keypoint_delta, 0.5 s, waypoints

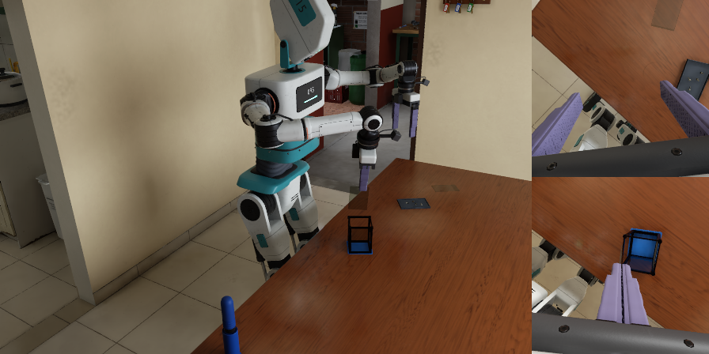R 282 710 1464, -2 97 23, -13 23 -96, 0. L 541 700 1968, 0 100 0, 35 0 -94, 110. Base. Camera 1700, -2 41 91, 100 5 0

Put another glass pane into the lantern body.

R499574490507501497510499506 L500500500 B500500500
